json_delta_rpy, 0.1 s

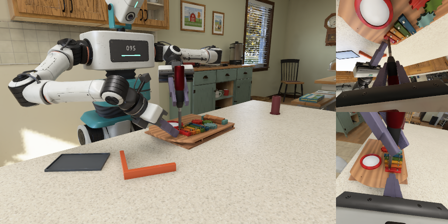R 526 -85 40, 2 77 -64, 100 -2 1, 0. L 527 -55 143, 66 -48 -58, 59 81 0, 29. Base. Camera 1026 -543 283, -73 63 -25, 66 75 -2

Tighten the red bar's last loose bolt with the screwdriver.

{"right": {"grip": 0.03}, "left": {"position": {"x": 0.0, "y": -0.1, "z": -0.5}, "grip": 0.00}}
